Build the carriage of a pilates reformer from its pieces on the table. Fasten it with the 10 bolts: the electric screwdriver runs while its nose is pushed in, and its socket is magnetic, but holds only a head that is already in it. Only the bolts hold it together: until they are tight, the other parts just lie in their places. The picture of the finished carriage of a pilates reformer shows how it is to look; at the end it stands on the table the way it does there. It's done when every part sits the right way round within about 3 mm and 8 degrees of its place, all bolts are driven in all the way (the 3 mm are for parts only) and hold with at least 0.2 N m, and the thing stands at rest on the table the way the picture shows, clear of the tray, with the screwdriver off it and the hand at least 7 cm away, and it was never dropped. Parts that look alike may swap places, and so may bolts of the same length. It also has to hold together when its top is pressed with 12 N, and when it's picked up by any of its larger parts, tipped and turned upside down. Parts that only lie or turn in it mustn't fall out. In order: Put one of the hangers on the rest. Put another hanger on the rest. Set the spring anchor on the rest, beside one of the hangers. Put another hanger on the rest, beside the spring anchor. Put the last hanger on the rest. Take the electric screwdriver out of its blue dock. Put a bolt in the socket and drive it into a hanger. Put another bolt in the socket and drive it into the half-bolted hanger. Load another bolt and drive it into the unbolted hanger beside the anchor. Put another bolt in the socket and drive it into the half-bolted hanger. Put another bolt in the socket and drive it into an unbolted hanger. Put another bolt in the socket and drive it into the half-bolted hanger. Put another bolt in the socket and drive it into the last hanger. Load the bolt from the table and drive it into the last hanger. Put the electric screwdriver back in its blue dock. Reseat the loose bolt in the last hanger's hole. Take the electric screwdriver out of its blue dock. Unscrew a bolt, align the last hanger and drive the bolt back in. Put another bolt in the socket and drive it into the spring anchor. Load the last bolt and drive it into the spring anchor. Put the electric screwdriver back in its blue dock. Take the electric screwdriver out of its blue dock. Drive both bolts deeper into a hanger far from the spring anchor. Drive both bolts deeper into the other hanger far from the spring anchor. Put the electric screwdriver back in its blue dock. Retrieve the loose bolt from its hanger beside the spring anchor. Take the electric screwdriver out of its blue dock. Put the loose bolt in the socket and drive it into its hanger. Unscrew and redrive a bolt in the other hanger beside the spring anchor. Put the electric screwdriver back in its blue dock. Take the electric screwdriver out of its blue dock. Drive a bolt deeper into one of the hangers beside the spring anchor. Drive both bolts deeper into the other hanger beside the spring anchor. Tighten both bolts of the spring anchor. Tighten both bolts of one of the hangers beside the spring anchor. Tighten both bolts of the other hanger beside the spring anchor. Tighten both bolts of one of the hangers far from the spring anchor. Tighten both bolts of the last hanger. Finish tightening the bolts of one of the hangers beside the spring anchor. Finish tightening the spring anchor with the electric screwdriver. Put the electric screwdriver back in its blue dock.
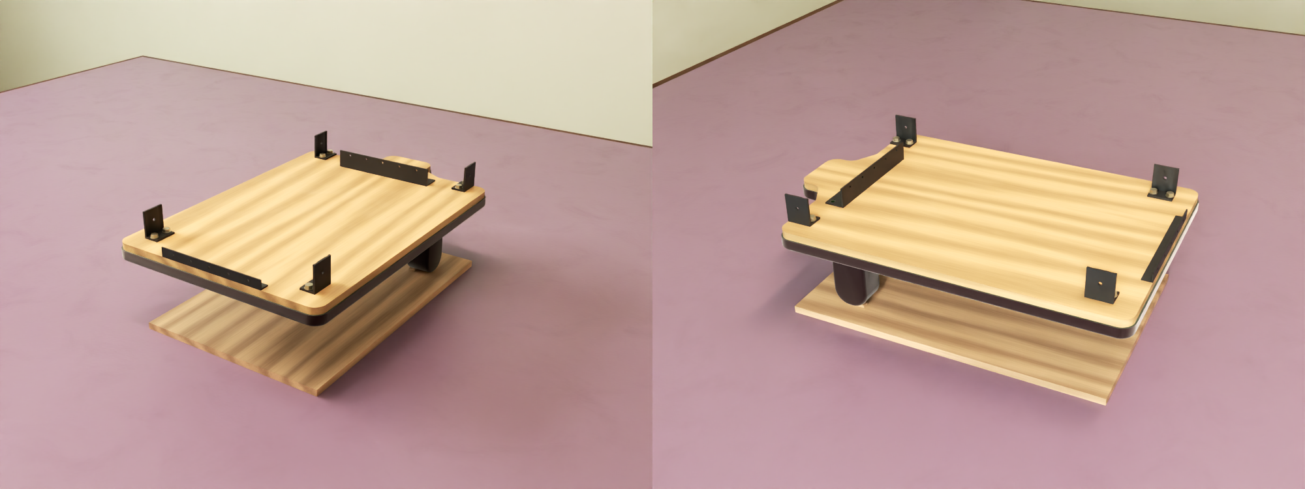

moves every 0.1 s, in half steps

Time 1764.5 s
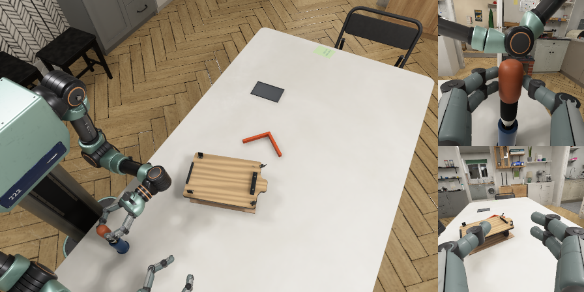C556 R464705289567500575575502433056t500463646i512536647m488536647e358719284 L399725323435504425424499565027t500522645i512478646m488478646e369736405

L498498501
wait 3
L498498501
L498504501
L498508501
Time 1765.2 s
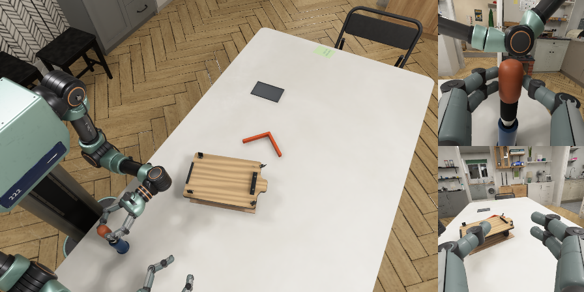C556 R464705289567500575575502433056t500463646i512536647m488536647e358719284 L399726323435504425424499565027t500522645i512478646m488478646e369736405

L498510501
L498508501
L498506501
L498506501
